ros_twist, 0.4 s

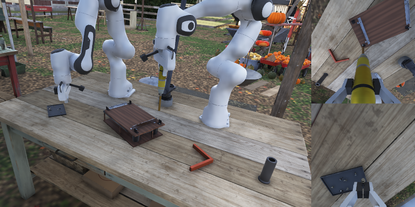R 486 -414 95, 1 8 -100, 77 64 6, 2. L 388 128 357, 0 1 -100, -72 -69 -1, 34. Camera 1263 511 648, -82 -38 -43, -45 89 8

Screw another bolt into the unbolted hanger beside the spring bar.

right_twist: {linear: {x: -0.030, y: 0.189, z: 0.062}, angular: {x: 0.48, y: 0.14, z: -0.70}}
right_gripper: {position: 0.000}
left_twist: {linear: {x: 0.041, y: -0.120, z: 0.065}, angular: {x: 0.00, y: 0.00, z: -0.04}}
left_gripper: {position: 0.000}
